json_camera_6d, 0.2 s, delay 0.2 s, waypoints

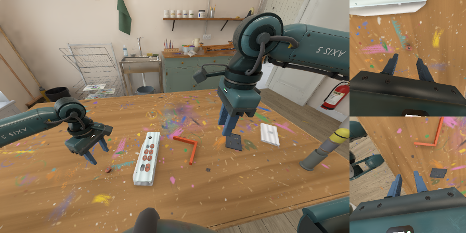R 138 27 340, -1 80 60, 2 -60 80, 33. L -291 148 474, 4 81 59, -32 57 -76, 50. Base. Camera 1267, 0 -80 -60
{"right": {"position": [0.138, 0.027, 0.340], "rotation": [-1.000, -0.018, 0.011, 0.020, -0.604, 0.797], "gripper": 0.033}, "left": {"position": [-0.291, 0.148, 0.474], "rotation": [0.948, 0.161, -0.276, -0.318, 0.570, -0.758], "gripper": 0.050}, "base": [0.000, 0.000, 0.000]}

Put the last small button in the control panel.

{"right": {"position": [0.138, 0.027, 0.340], "rotation": [-1.000, -0.017, 0.011, 0.019, -0.604, 0.797], "gripper": 0.033}, "left": {"position": [-0.296, 0.170, 0.485], "rotation": [0.945, 0.193, -0.265, -0.328, 0.559, -0.762], "gripper": 0.050}, "base": [0.000, 0.000, 0.000]}
